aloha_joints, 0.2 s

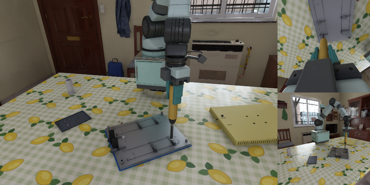R joints -35 36 -22 107 20 41 54, 443 117 968, 0 0 -100, -80 -60 0, 31. Camera 1001 154 1282, -85 -25 -46, -26 96 -4
[-0.610, 0.628, -0.385, 1.872, 0.349, 0.707, 0.948, 0.33]

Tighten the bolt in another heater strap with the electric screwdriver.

[-0.606, 0.636, -0.379, 1.877, 0.355, 0.692, 0.942, 0.00]
